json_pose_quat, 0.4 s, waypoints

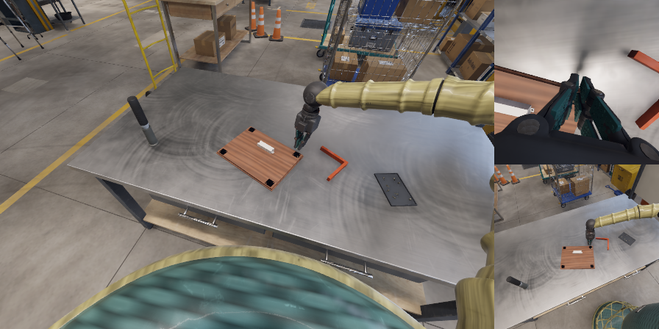R 792 -95 48, -5 3 -100, -50 -87 0, 6. Camera 126 14 663, 63 12 -77, 19 -98 0
{"arm": {"position": [0.792, -0.095, 0.048], "rotation": [0.009, -0.966, 0.259, 0.027], "gripper": 0.006}}

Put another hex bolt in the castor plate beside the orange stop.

{"arm": {"position": [0.790, -0.094, 0.044], "gripper": 0.000}}
